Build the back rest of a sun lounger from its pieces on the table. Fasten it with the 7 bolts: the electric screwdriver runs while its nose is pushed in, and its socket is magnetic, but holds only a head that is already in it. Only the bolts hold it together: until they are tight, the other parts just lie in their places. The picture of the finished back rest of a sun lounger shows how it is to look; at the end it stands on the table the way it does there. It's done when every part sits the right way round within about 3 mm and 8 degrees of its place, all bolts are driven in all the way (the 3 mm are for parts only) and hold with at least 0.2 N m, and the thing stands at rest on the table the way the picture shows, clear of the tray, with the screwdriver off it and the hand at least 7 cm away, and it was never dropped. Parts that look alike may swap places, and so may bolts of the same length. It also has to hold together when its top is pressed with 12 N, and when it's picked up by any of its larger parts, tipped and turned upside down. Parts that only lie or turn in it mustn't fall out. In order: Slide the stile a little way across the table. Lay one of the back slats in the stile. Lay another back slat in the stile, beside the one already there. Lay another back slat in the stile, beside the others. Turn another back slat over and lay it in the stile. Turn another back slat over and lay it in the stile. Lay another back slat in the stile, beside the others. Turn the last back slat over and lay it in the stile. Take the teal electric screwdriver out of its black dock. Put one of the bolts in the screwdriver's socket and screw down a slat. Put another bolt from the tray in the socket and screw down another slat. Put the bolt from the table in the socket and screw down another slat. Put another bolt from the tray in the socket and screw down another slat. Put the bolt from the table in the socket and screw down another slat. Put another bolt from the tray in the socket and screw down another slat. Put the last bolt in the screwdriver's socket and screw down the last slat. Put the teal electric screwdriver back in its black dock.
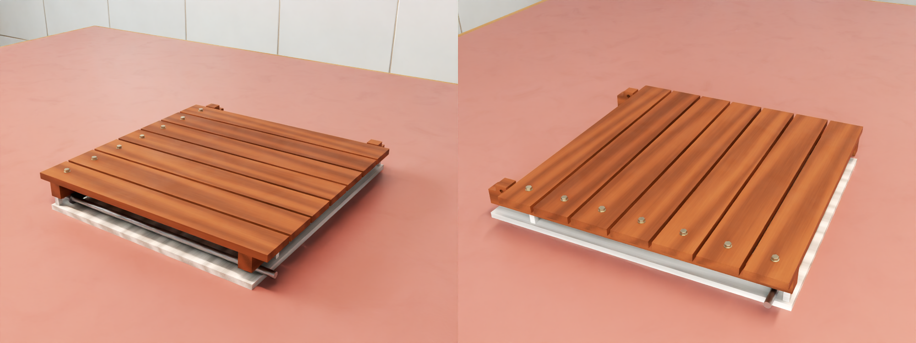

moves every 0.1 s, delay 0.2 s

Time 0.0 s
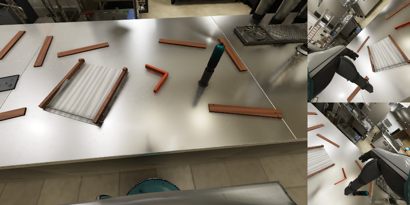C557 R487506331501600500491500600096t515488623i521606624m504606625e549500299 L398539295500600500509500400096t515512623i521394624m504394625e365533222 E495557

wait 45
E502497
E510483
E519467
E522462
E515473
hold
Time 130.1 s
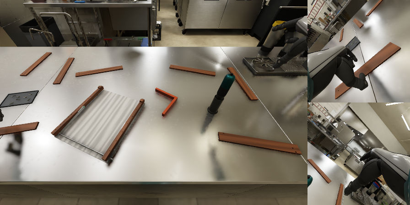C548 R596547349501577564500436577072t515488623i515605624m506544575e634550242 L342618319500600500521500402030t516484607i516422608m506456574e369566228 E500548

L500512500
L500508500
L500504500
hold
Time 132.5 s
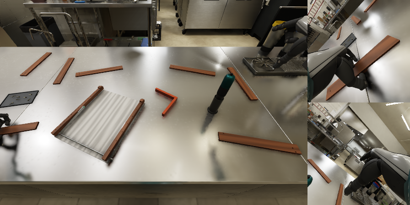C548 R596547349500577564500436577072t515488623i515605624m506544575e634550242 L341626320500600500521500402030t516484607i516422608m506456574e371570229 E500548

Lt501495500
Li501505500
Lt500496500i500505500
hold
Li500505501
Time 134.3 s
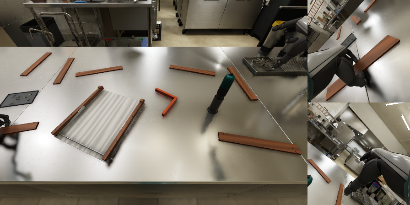C548 R596547349500577564500436577072t515488623i515605624m506544575e634550242 L341626320500600500521500402020t516478606i517430607m506456565e372572230 E500548

hold
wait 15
R499503500 L500502499
R499508500 L500500499
R500515500 L500496500
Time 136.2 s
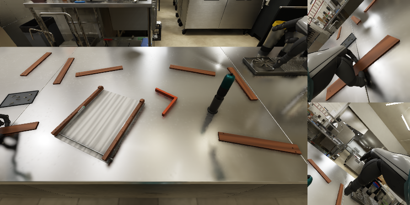C548 R596547349500577564500436577072t515488623i515605624m506544575e634550242 L341626320500600500521500402020t516478606i517430607m506455563e372572230 E500548

R500522500 L501490500
R500530500 L502483501
R500536500 L505479502
R500534499 L512476504501502500500
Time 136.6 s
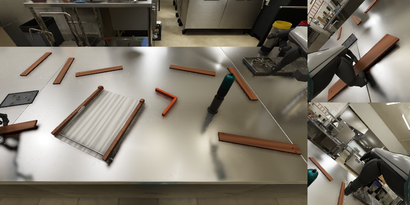C548 R595555349500577564500436577072t515488623i515605624m506544575e635550240 L342623320500600500521500402020t517478607i517430607m506455563e372572229 E500548

R500528499 L520474507501503500500
R501519499 L528475510501504500500
R501512500 L535478512501505499500
R500506500 L540480513502506499500
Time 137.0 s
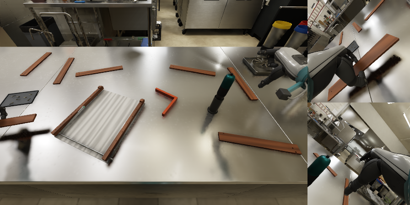C548 R595567349500577564500436577072t515488623i515605624m506544575e635552238 L347614321500600501519501402020t517478607i517430607m506455563e370568228 E500548

L544481515502507500500
L544483514502507500500
L542485513502507499500
L543487513502507499500
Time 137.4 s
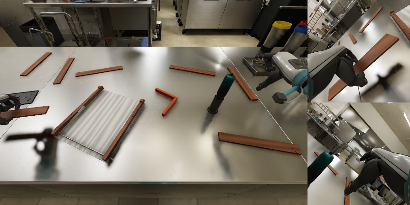C548 R596570349501577564500436577072t515488623i515605624m506544575e635554237 L365605328500600504509504400020t517478607i517430607m506455563e370566230 E500548

L545488515502507499500
L546490516502507499500
L545492515502507499500
L546494515502507499500
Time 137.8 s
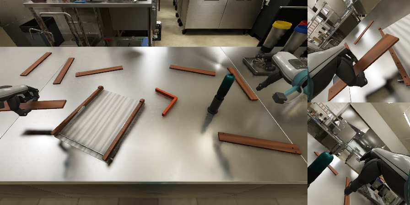C548 R596570349501577564500436577072t515488623i515605624m506544575e635554237 L384599334501600506499506400020t517478607i517430607m506455563e370565235 E500548

L547496515502507500500
L546498515503507500500
L544500515503507499500
L545501515502507499500
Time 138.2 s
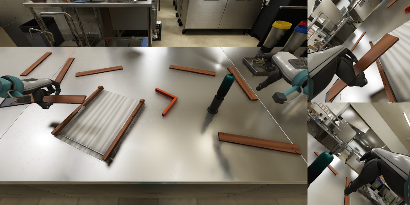C548 R596570349501577564500436577072t515488623i515605624m506544575e635554237 L404597340502600509489509401020t517478607i517430607m506455563e374571246 E500548

L547502515502507500500
L546504515502506500500
L543505514502506499500
L542507514502507499500
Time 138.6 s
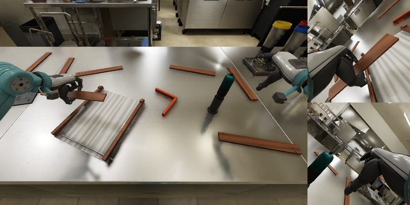C548 R596570349501577564500436577072t515488623i515605624m506544575e635554237 L423598347504599512479512403020t517478607i517430607m506455563e382578257 E500548

L543510515502507500500
L544512515502506500500
L541513514502506499500
L537513512503506499500
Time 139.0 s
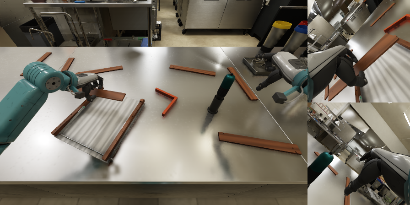C548 R596570349501577564500436577072t515488623i515605624m506544575e635554237 L439601352505599513471514405020t517478607i517430607m506455563e393583267 E500548

L532513510502505500500
L523509508501503500500
L514504505501502500500t500490496
L506501502
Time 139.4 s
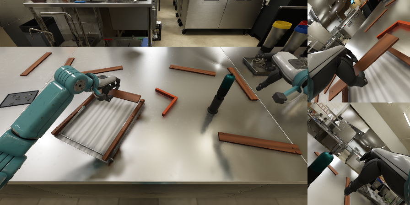C548 R596570349501577564500436577072t515488623i515605624m506544575e635554237 L457607358507599515463517409020t517478607i517430607m506455563e403587273 E500548

L502500500
Li502511496
hold
hold
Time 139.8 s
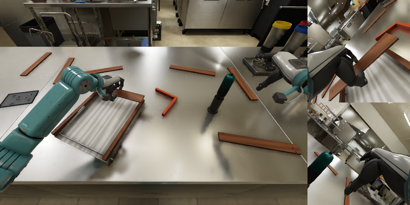C548 R596570349501577564500436577072t515488623i515605624m506544575e635554237 L459607359507598516462518409020t517478607i517430607m506455563e406587274 E500548

hold
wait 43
L499503500500500501500
L499507500501500502500
L498511500501499503500
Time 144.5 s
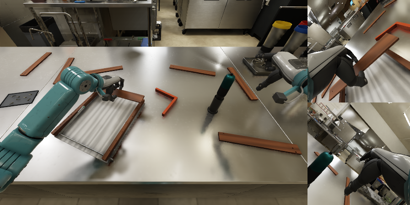C548 R596570349500577564500436577072t515488623i515605624m506544575e635554237 L459607359507598516462518409020t517478607i517430608m506455563e406587274 E500548

L498513501501499504500
L500513501501500504500
L500511500
L500507500501500501500
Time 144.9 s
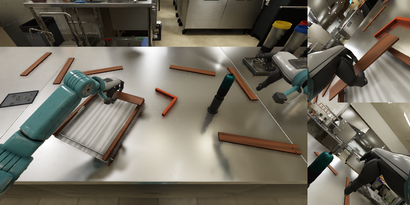C548 R596570349501577564500436577072t515488623i515605624m506544575e635554237 L458612359503598517462517409020t517478607i517430608m506455563e406589273 E500548

L500505500
hold
L500501499
hold
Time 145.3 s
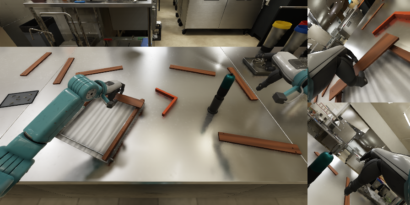C548 R596570349501577564500436577072t515488623i515605624m506544575e635554237 L458615359501598518461517409020t517478607i517430608m506455563e407590272 E500548

hold
hold
hold
hold
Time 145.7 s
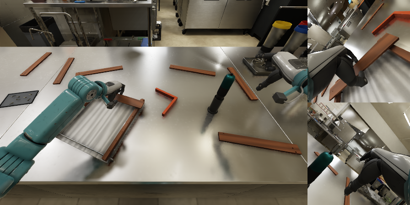C548 R596570349501577564500436577072t515488623i515605624m506544575e635554237 L458615359501598518461517409020t517478607i517430608m506455563e407590272 E500548

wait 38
L500501500
hold
L501502500
hold
L500501501
L500501501
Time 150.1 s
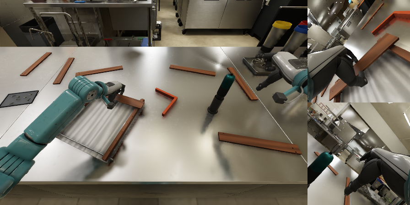C548 R596570349501577564500436577072t515488623i515605624m506544575e635554237 L459616359501598518461517409020t517478607i517430608m506455563e407590272 E500548

hold
L500501500
L500502500
hold
L501502500
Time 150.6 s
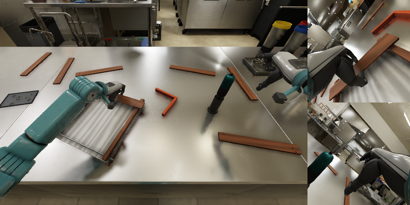C548 R596570349500577564500436577072t515488623i515605624m506544575e635554237 L459616359501598518461517409020t517478607i517430608m506455563e407590272 E500548

hold
Lt500491497
L500501500
hold
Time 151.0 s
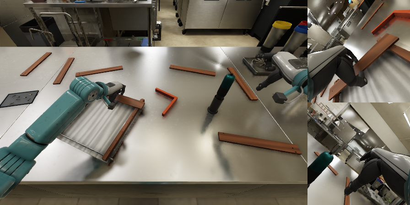C548 R596570349501577564500436577072t515488623i515605624m506544575e635554237 L459617360501598518461517409020t517478606i517430608m506455563e407590272 E500548

hold
hold
Le507507497
hold
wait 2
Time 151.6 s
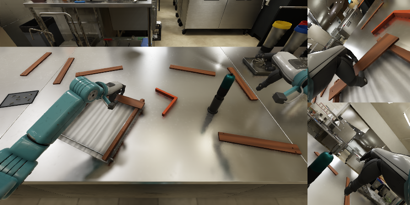C548 R596570349500577564500436577072t515488623i515605624m506544575e635554237 L459617360501598518461517409020t517478606i517430608m506455563e408591272 E500548

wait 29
Lt500491498
L500501500t500496499i501505498
Lt500501500i500500501
Li500499500
Lt500502500i500498500
Lt500503500i500498499
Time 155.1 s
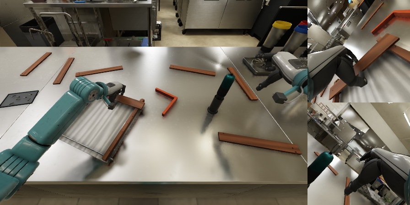C548 R596570349500577564500436577072t515488623i515605624m506544575e635554237 L459617359501598518461517409021t516478607i517429608m506455563e409592271 E500548

Lt499504500i499497499
Lt499502500i499497500m500500501
Lt500501500m500501505
Lm500501506
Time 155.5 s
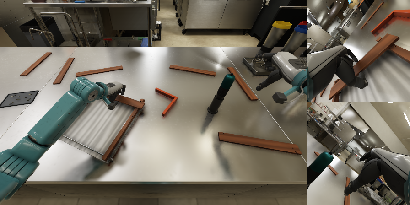C548 R596570349500577564500436577072t515488623i515605624m506544575e635554237 L459617359501598518461517409026t516482607i517426607m506455563e409592271 E500548

L501500501m500500506
L501500502m500500506
L502499502m500500505
L502499502
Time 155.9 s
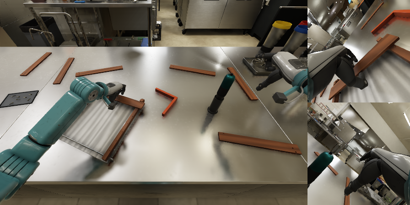C548 R596570349501577564500436577072t515488623i515605624m506544575e635554237 L459617360501598518461517409027t516482607i516425608m506456569e409592271 E500548

L502500503m500500502
L501500503
hold
Lt499502501i499498500
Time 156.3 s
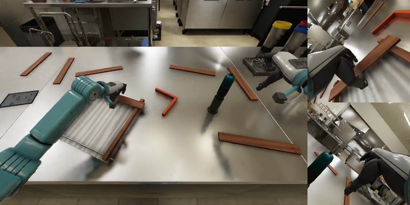C548 R596570349501577564500436577072t515488623i515605624m506544575e635554237 L460617361501598518461517409027t516482607i516425608m506456574e410592272 E500548

L500500500i500498500
L499500498t499502500
L498501496t500501500i500499500
L497501496t501500500
L499500498
L500496499
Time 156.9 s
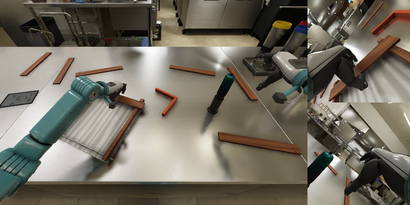C548 R596570349500577564500436577072t515488623i515605624m506544575e635554237 L459617360501598518461517409030t515485607i516423608m506456574e410592272 E500548

L500492500
L500486500
L500481499
L500479499
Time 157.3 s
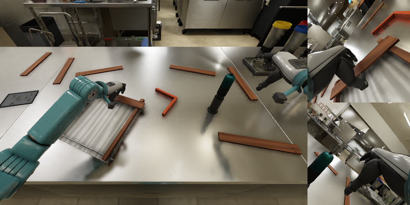C548 R596570349500577564500436577072t515488623i515605624m506544575e635554237 L459615360501598518461517409030t516484607i516422608m506456574e409592272 E500548

L499481500
L500487500
hold
hold
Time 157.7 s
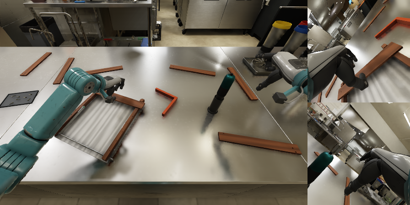C548 R596570349501577564500436577072t515488623i515605624m506544575e635554237 L459608359501598519461517409030t516484607i516422608m506456574e408589274 E500548

hold
hold
L500500500
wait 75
L499500500
L495500500500499500500
L489501499499497500500
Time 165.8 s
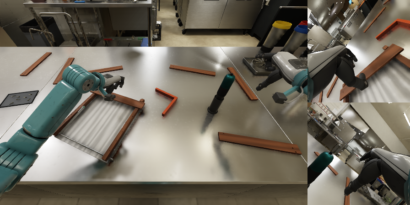C548 R596570349500577564500436577072t515488623i515605624m506544575e635554237 L459606359501598518461517409030t516484607i516422608m506456574e408589275 E500548

L479501498499494499500
L470500498499492499500
L460500497499490499500
L454501496498488499500
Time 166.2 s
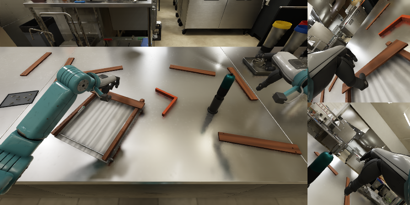C548 R596570349500577564500436577072t515488623i515605624m506544575e634554237 L454606359501598517466517408030t516484607i516422608m506456574e406589273 E500548

L449502496498487499500
L447503496498487499500
L447503495498487499500
L449502494498487499500
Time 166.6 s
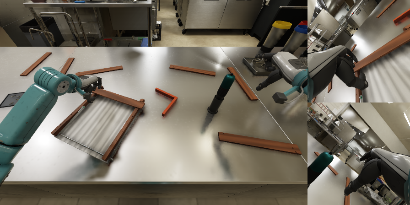C548 R596570349500577564500436577072t515488623i515605624m506544575e635553237 L432607357499599515484515402030t516484607i516422608m506456574e398588267 E500548

L452502494498487499500
L454501495498487499500
L453501495498487500500
L451502495498487500500
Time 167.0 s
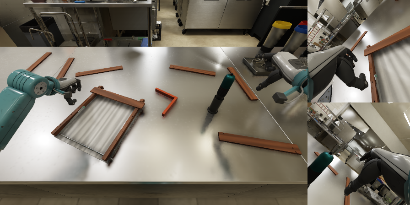C548 R596570349500577564500436577072t515488623i515605624m506544575e635553237 L413608355499599512501512401030t516484607i516422608m506456574e390585260 E500548

L450502496498487499500
L449502496498487499500
L450502496498487499500
L453502496498487499500
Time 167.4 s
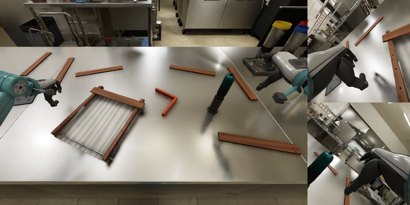C548 R596570349500577564500436577072t515488623i515605624m506544575e635553237 L393608353498600509520509402030t516484607i516422608m506456574e385582256 E500548

L453502495498487499500
L450502494498487500500
L449502495498487500500
L449501496499487499500
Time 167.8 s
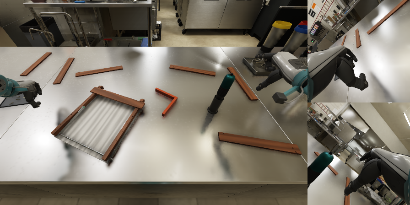C548 R596570349500577564500436577072t515488623i515605624m506544575e635554237 L369609350499600505540505409030t516484607i516422608m506456574e382579255 E500548

L449502496498487499500
L449503495498487500500
L456503496499488500500
L464502496499490500500
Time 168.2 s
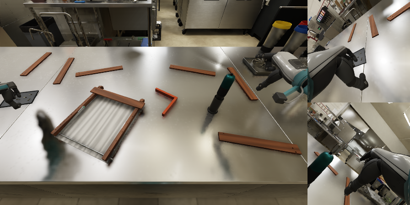C548 R596570349500577564500436577072t515488623i515605624m506544575e635554237 L347610348500600502557501418030t516484607i516422608m506456574e381575258 E500548

L474500498499493500500
L483500499499496501500
L492500500
L497500500500499501500
